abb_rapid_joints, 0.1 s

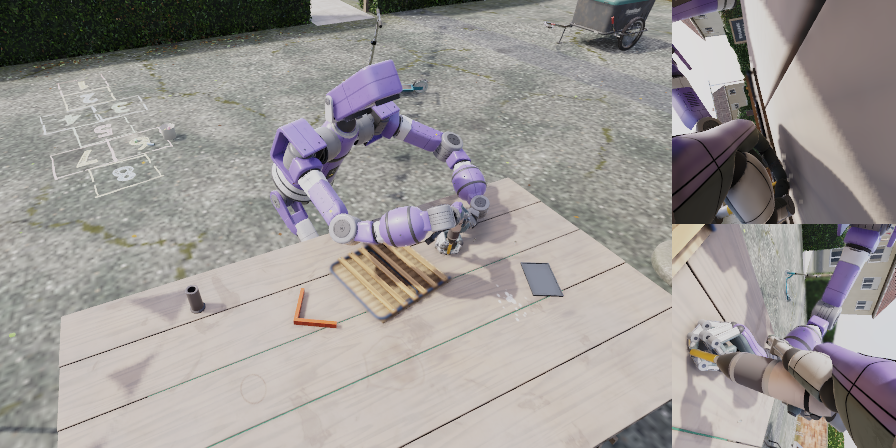R joints 96 14 -42 71 97 -77 -118, 612 74 170, 51 62 -60, -77 64 0, 0, tips 71 93 79, 21 35 82, 5 37 71, -12 43 47. L joints 96 44 -86 74 -29 56 7, 562 68 5, 54 -71 -45, 80 60 0, 0, tips 18 -41 106, 19 -54 107, 7 -45 63, -10 -43 56. Torso joints 318. Base. Camera 1062 -961 1063, -55 53 -64, 70 72 -1
T_ROB_R: MoveAbsJ [96.0,13.6,-41.9,70.8,97.4,-76.7,-118.3], vmax, fine, tool0;
T_ROB_R: g_MoveTo 0.0;
T_ROB_R: Set_thumb [70.9,92.8,78.6];
T_ROB_R: Set_index [20.7,34.7,81.7];
T_ROB_R: Set_middle [4.5,36.9,71.5];
T_ROB_R: Set_ring [-12.1,42.6,46.9];
T_ROB_L: MoveAbsJ [95.8,43.7,-85.6,74.5,-28.6,56.1,6.9], vmax, fine, tool0;
T_ROB_L: g_MoveTo 0.0;
T_ROB_L: Set_thumb [17.7,-41.1,105.6];
T_ROB_L: Set_index [18.9,-53.9,107.3];
T_ROB_L: Set_middle [6.8,-44.9,62.7];
T_ROB_L: Set_ring [-10.0,-42.7,55.9];
Set_torso [317.7];
Set_base [0.0,0.0,0.0];

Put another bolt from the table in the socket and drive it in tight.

T_ROB_R: MoveAbsJ [95.9,13.7,-41.9,70.9,97.3,-76.6,-118.3], vmax, fine, tool0;
T_ROB_R: Set_thumb [64.6,95.4,80.7];
T_ROB_R: Set_index [21.0,34.5,76.4];
T_ROB_R: Set_middle [5.4,38.4,64.9];
T_ROB_R: Set_ring [-13.1,45.3,46.4];
T_ROB_L: MoveAbsJ [95.6,43.6,-85.6,74.2,-28.6,56.2,6.7], vmax, fine, tool0;
T_ROB_L: Set_thumb [19.6,-46.2,102.8];
T_ROB_L: Set_index [19.8,-49.0,104.6];
T_ROB_L: Set_middle [6.8,-44.9,62.2];
T_ROB_L: Set_ring [-10.0,-42.8,56.7];
